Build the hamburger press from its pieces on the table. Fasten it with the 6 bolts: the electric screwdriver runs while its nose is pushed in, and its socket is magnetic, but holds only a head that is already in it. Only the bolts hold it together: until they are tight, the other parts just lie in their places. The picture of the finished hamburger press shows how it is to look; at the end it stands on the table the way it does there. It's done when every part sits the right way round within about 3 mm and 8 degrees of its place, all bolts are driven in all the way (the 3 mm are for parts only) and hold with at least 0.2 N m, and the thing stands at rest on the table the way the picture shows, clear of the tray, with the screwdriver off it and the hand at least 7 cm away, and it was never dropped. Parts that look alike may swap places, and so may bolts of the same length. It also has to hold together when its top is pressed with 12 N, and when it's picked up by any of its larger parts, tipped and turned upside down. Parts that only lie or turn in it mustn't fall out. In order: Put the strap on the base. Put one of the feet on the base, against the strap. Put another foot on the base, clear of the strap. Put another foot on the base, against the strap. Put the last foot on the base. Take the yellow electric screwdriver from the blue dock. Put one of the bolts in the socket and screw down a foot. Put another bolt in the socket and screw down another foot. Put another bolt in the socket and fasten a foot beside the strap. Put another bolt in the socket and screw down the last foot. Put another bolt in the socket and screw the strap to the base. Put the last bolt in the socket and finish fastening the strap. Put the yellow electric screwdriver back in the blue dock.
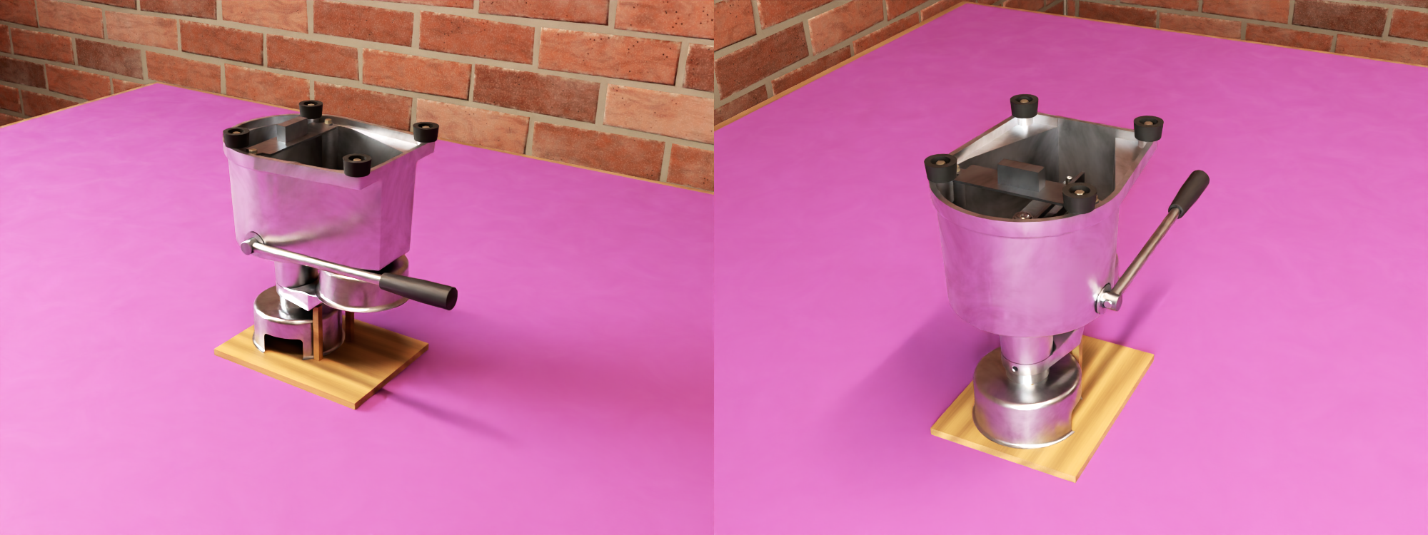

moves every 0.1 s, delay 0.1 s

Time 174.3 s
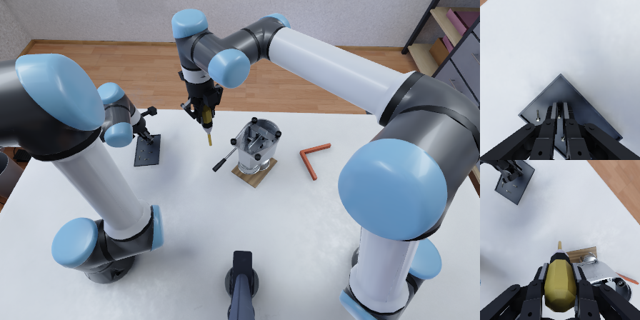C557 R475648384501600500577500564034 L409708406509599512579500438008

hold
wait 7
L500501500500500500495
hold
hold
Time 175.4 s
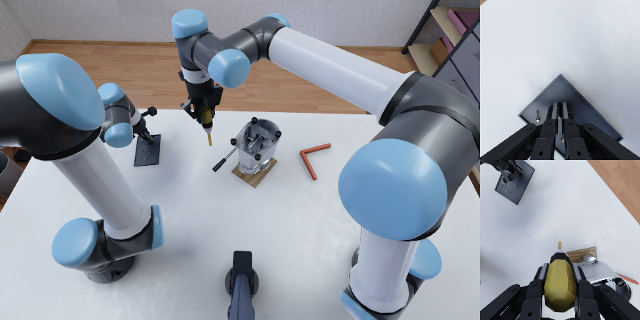C557 R475648384501600500577500564034 L408708406509599512579500438002

hold
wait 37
R500498500500503500500 L500496500
R500495501500508500500 L500488500
R499492502500515500500 L506481499497498498500
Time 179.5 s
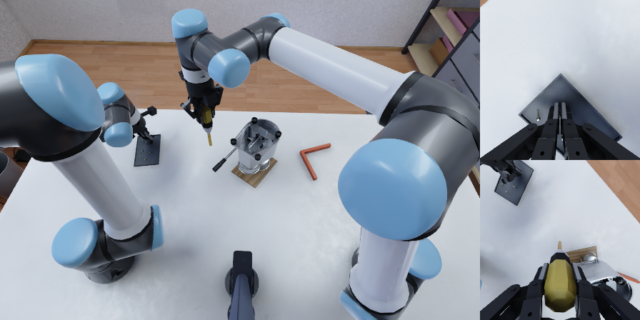C557 R475647384501600500579500562034 L409707406509599512579500439002

R499489503500522500500 L514480496492494494500
R499487503500526500500 L523482492487490490500
R499486503500527500500 L531486489482486487500
R499489502500522500500 L536490488478484486500
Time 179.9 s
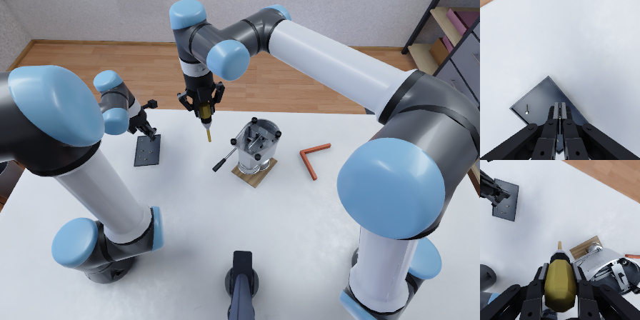C557 R474643385501600500595499532034 L416699403518598501584485449002

R499492502500516500500 L537491488477483487500
R500495501500509500500 L537491489476483488500
L537490490475483490500
R500499500500501500500 L536490490474483492500
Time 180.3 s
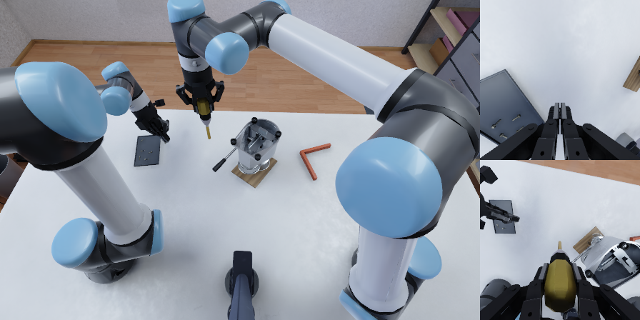C557 R474640386501600500599499512034 L431695398537590476589458480002

L536491490473484493500
R500499500 L534493490473484494500
L533493490472484496500
L532493491472485498500
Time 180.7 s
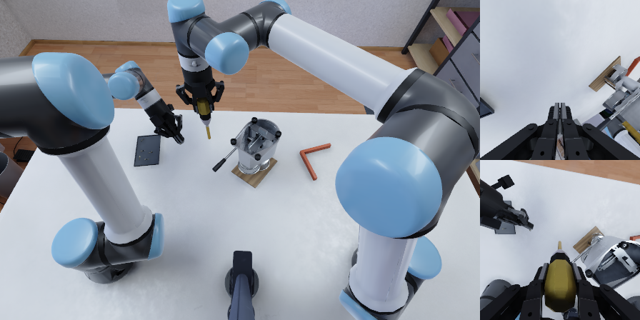C557 R474640386501600500599499512034 L448691393553571454584452525002

L532495491472486499500
L531496491472486500500
L529496491471487502500
L528496491471488503500
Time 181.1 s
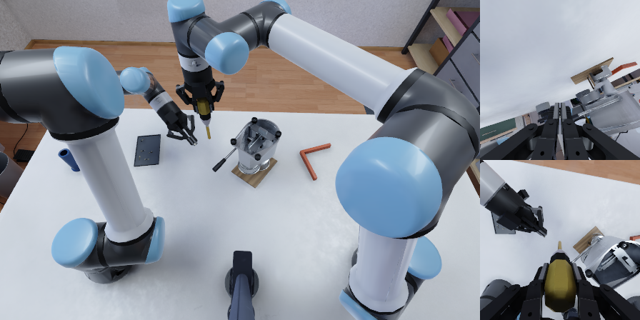C557 R474640386501600500599499512034 L460689390562553442578468554002

L526497492472488503500
L522499493477490503500
L517500496483494502500
L510500498490496501500
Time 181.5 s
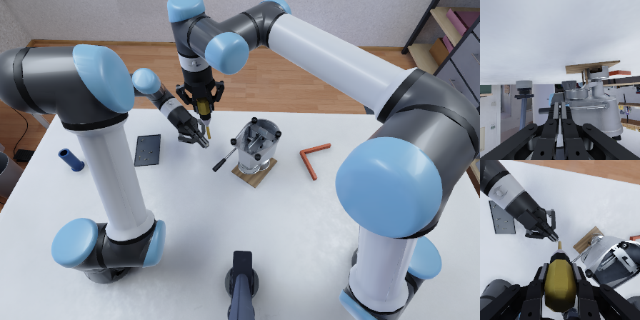C557 R474640386501600500599499512034 L470688386569534436569495572002

L504500499
hold
hold
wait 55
R500503497
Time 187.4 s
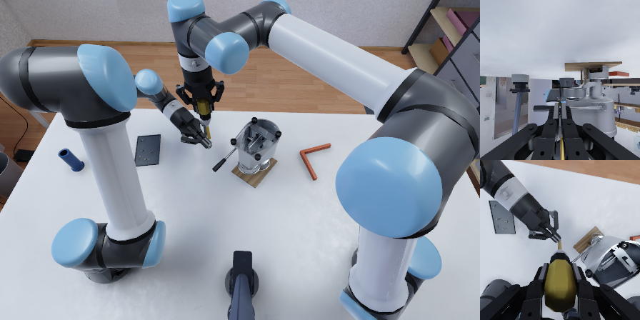C557 R474640386501600500599499512034 L472688386570530436568500574002

R500508493
R500510494
R501510497
R500508499
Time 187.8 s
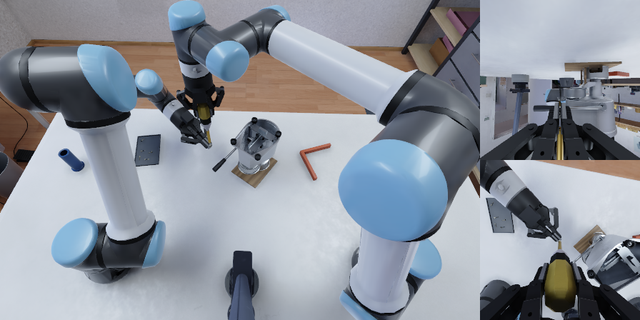C557 R474644384501600500599499512034 L472688386570530436568500574002

R500506499
R500503500
R500502500
R500501500
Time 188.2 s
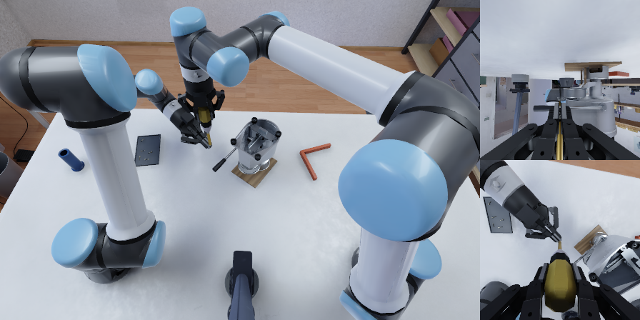C557 R474646383501600500599499512034 L472688386570530436568500574002

R500501500
hold
R500500500
R500500501500494500500
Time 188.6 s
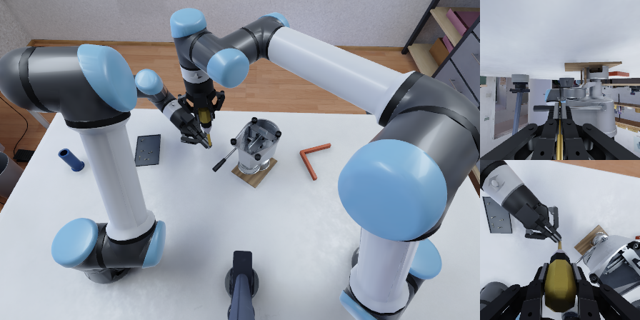C557 R474647384501600500599499512034 L472688386570530436568500574002

R500500502500486500500
R500499501500482500500
R499499500500481500500
R499500499501481500500
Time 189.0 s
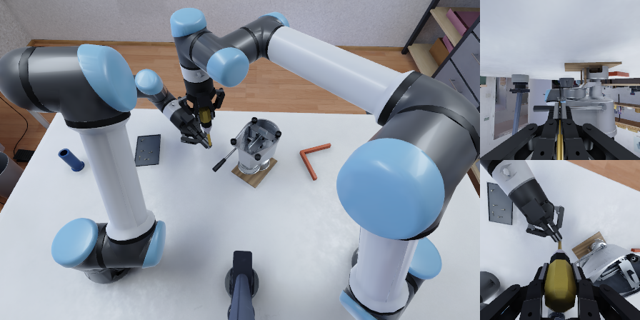C557 R474647384501600499594499535034 L472688386570531436568500574002

R500500499500480500500
R501499499500480500500
R501500499500481500500
R502499500500481500500
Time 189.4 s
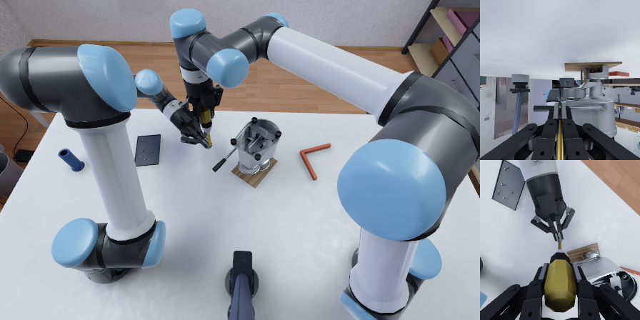C557 R474647384501600500579499561034 L472688386570531436568500574002

R502499501499481500500
R501498502499481500500
R500499502500481499500
R500499501500492499500
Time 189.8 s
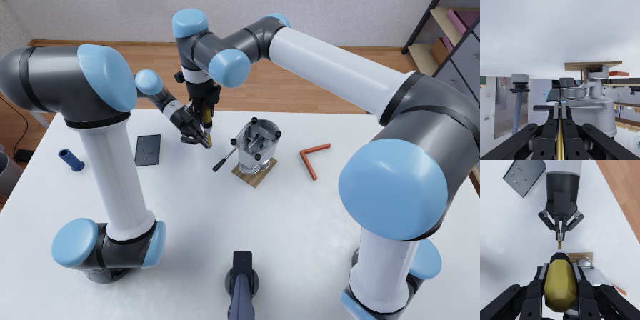C557 R475648384500600499561500579034 L472687386570530436567500574002

R500499500500508499500 L500500500
R499499499501518499500
R499499499501520500500
R500499499500520500500
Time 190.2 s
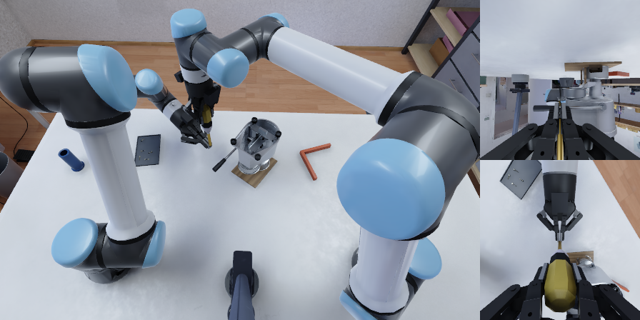C557 R474648384501600500573499568034 L472688386570530436568500574002

R500499499500519500500
R500499499500519500500
R500499499500519500500
R500499500499519500500
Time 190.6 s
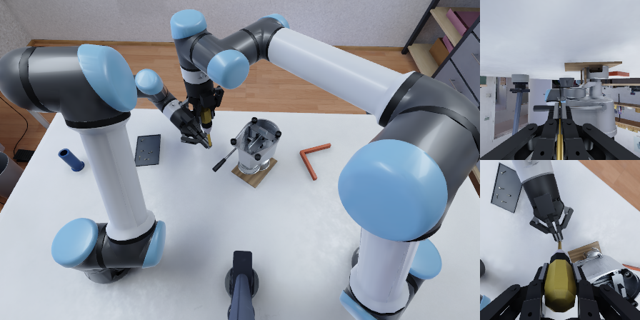C557 R474648384501600500590499544034 L472688386570530436568500574002

R500499500499519500500
R500499500500520500500
R500499500500520500500
R499499501499519500500
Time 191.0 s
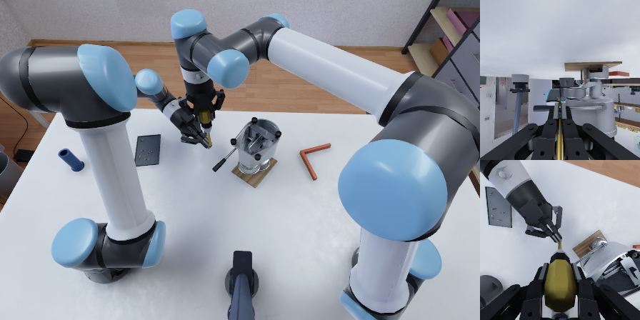C557 R474648384501600500599499516034 L472688386570530436568500574002

R499500500500519500500
R499500499500519500500
R499500499500519500500
R499500500500519500500
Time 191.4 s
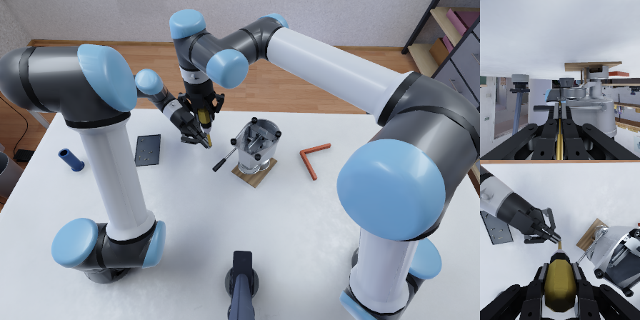C557 R474648384501600500599499487034 L472688386570531436568500574002

R500499500500519501500
R500499500500513501500
hold
R500500500500501500500
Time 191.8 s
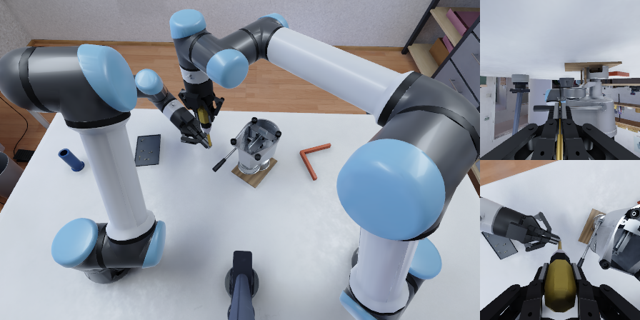C557 R474648384501600500595499469034 L472688386570531436568500574002

hold
hold
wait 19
L500500500499500500514
L500500500499500500507
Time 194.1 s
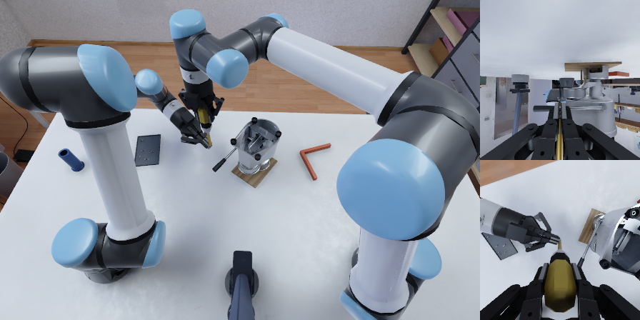C557 R474648384501600500595499469034 L472688386570531436568500574005

hold
hold
hold
hold
R500496500 L498500502
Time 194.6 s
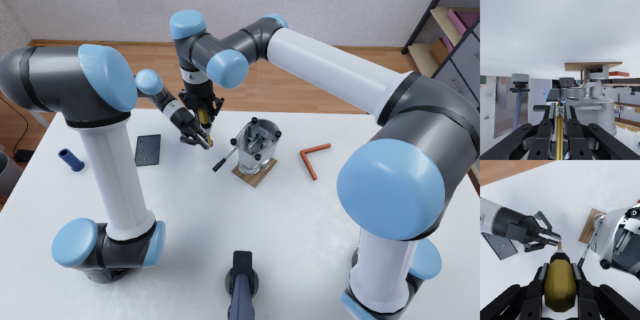C557 R474648384501600500595499469034 L472688386570530435568500574013

R500490500 L493500506
R501482499 L487500510502501500496
R504476497 L483500509507503498500
R508470494 L481500507512505496500
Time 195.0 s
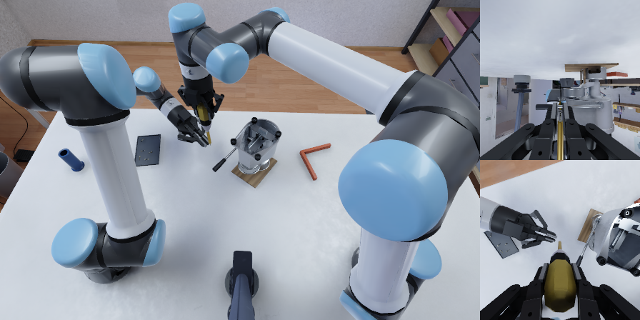C557 R474643383501600500595499469034 L468688389570531436568498573008

R515464490 L480500503519507494500
R521458487 L480501500525510492500
R526457485 L481501499528512492500
R529461483499500500500 L484501498527513492500
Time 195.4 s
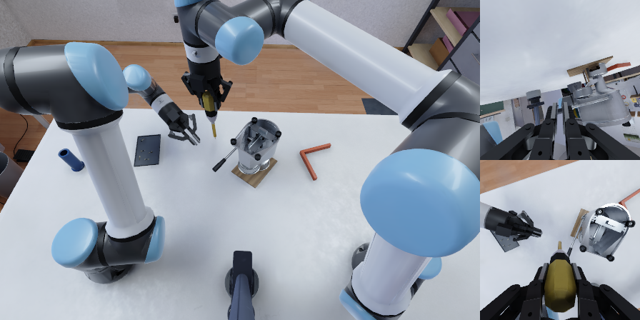C557 R483625378501600500595499469034 L459688390565546440576466556008

R533467480 L485501498527513493500
R536475477 L485502499527514494500
R539484475 L483502499527515496500
R541491473499500499500 L481503499527516496500
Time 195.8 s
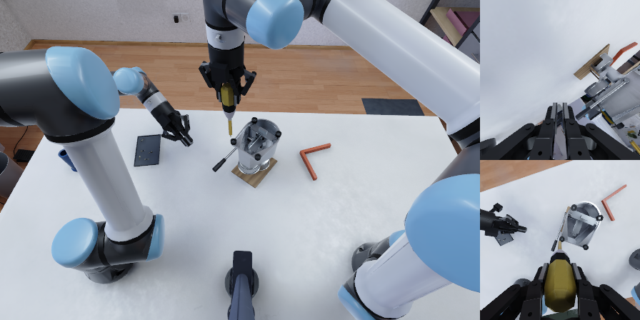C557 R496615369500600499595500469034 L453689390560560447579444526008

R539497473 L479504498526516497500
R535502476 L477505497525517498500
R526503482 L475504497525518500500
R516502489 L473504497525519501500
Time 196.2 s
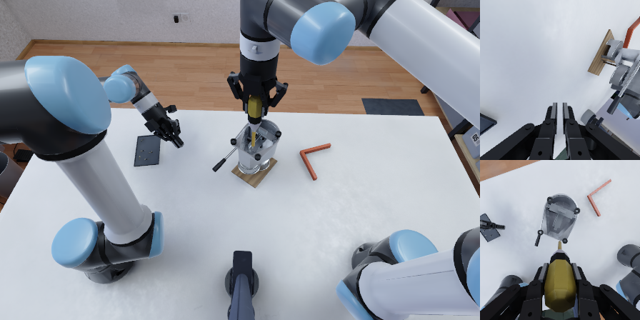C557 R512614358500600499595499469034 L443691389552575459576438483008

R507500495 L471506496525520502500
L469508496524520503500
L467508497522520504500
L467507497522521506500
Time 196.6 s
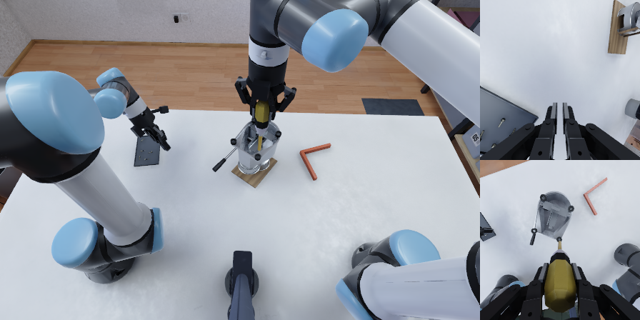C557 R515615356501600498595499469034 L428694387539589477564456437008

L470507496521522508500
L472506496520522509500
L474506497518521510500
L477505498517519510500
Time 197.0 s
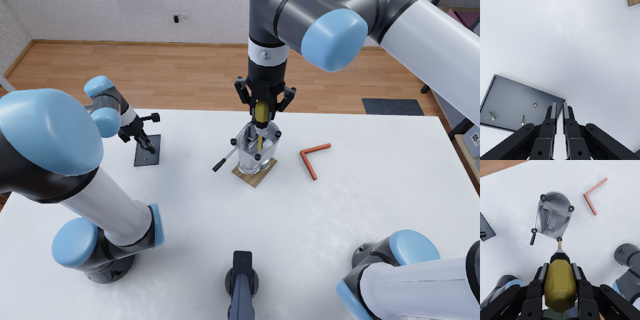C557 R515615356501600498595499469034 L417696386525596492545481412008

L483504498513515508500
L489503499508510506500
hold
L499500500
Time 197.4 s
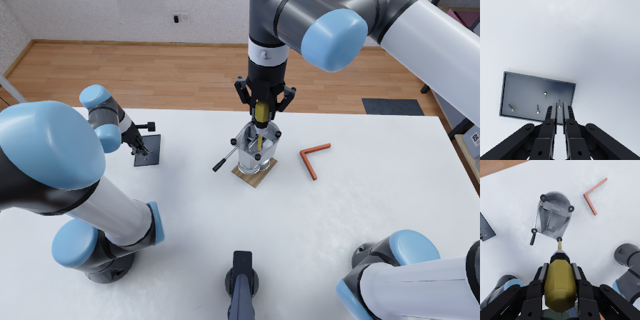C557 R515615356501600499595499469034 L411698386515599504527499404008

hold
hold
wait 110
R500501500 L500502500
R499506499 L500509500501501501500
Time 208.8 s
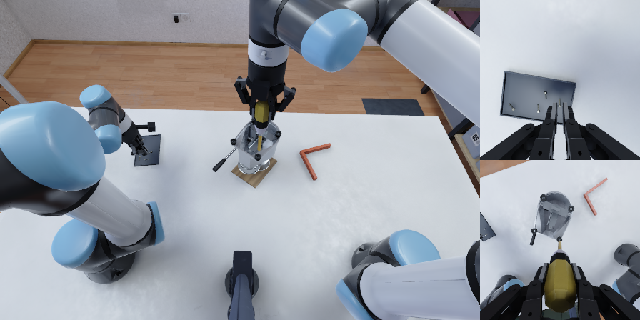C557 R515615356501600499595499469034 L410698386515599504528500404008

R499510499 L500516500501502501500
R499510499 L500520499500502500500
R500507500 L500519499500502500500
R500504500 L500514500
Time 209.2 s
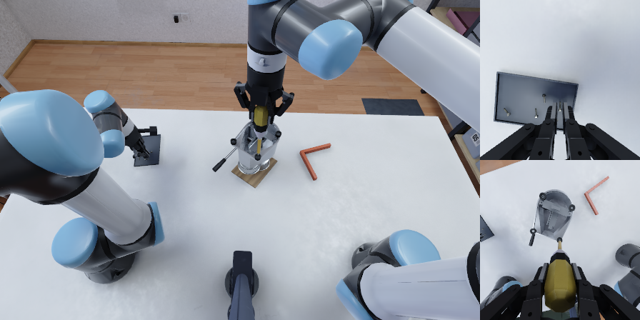C557 R514619356501600498595499469034 L410703386514599504525500403008

R500503500 L501508500
R500502500 L501504500
R500502500 L501503500
R500501500
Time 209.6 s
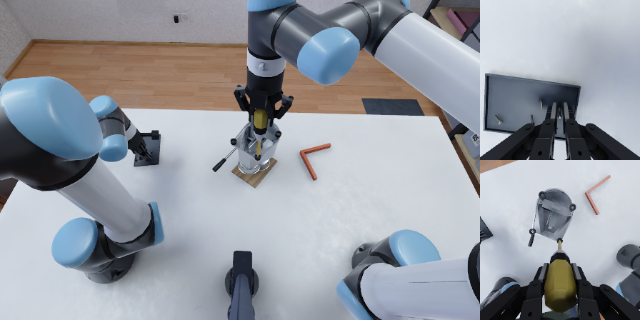C557 R514621356501600498595499469034 L411708386514599504524500403008

R500501500
hold
R500500500
hold
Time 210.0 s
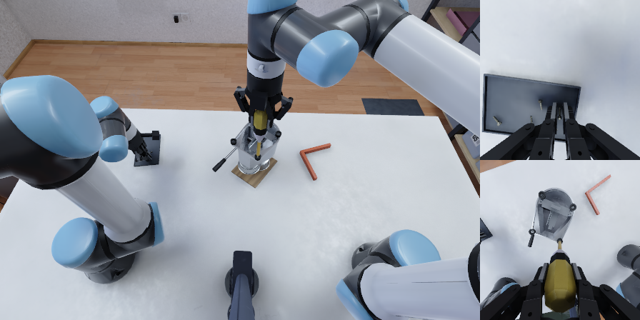C557 R514622356501600499595499469034 L411708386514599504524500403008

hold
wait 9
L500500500500500500492
R499500499
R499502498
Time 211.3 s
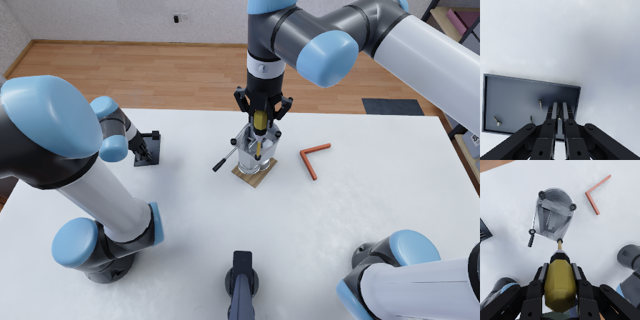C557 R514622356501600499595499469034 L411708386514599504524500403002

R499503498 L500501500
R499502499
R500501500
hold
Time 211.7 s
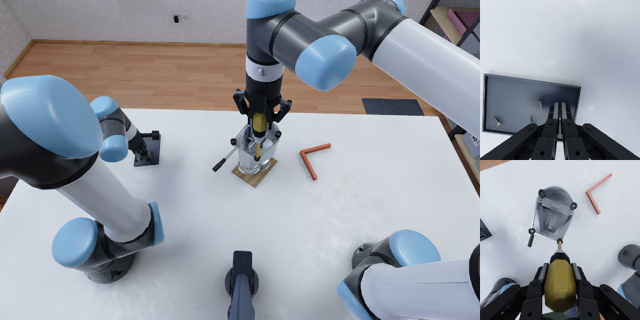C557 R514623356501600499595499469034 L411708386514599504524500403002

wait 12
R501500501
hold
R501499501
hold
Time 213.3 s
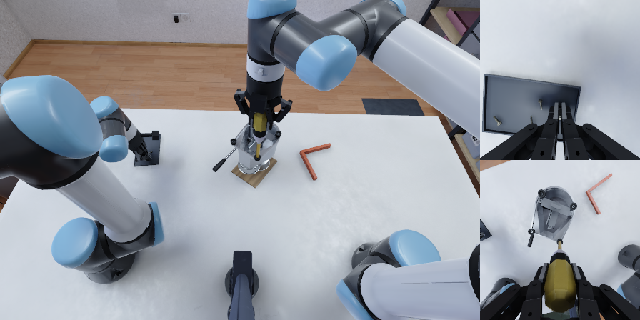C557 R514623356501600498595499469034 L411708386514599504524500403002

R501500501
hold
R500500501
R499499500
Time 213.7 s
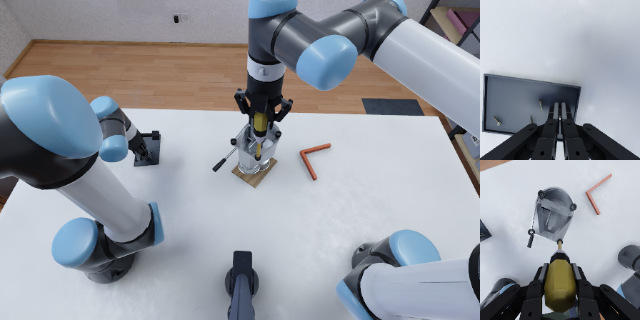C557 R515623356501600498595499469034 L411708386514599504524500403002

hold
R499499500
R499500500
R499500499
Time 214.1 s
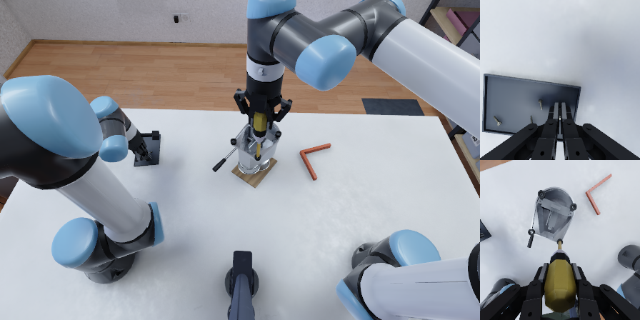C557 R514623356501600499595498469034 L411708386514599504524500403002

R500500499
hold
hold
R500499500
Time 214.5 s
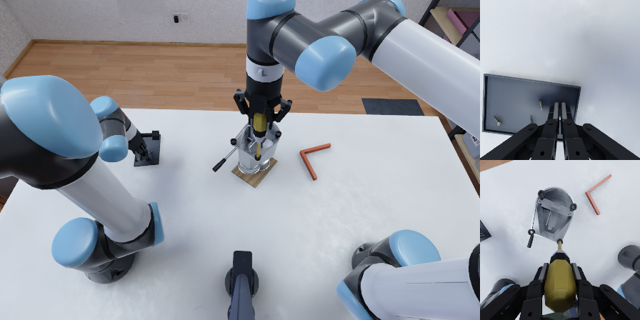C557 R514623356501600499595498469034 L411708386514599504524500403002

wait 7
R500500500
R500502500
R500503500
R500504500
R500504500
R500504500
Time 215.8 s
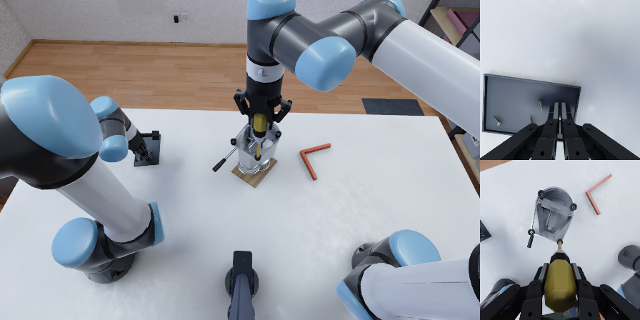C557 R514624356501600499595498469034 L411708386514599504524500403002

hold
R500504500
hold
R500505500
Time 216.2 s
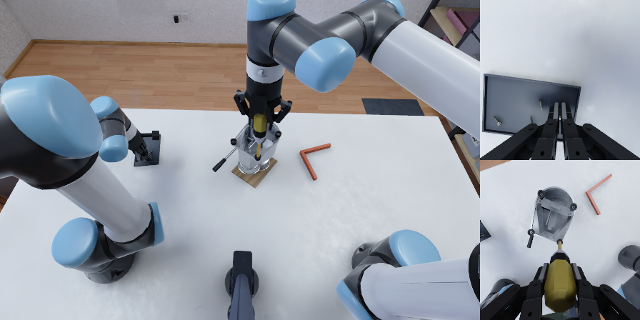C557 R514624356501600499595498469034 L411708386514599504524500403002

hold
hold
hold
R500505500
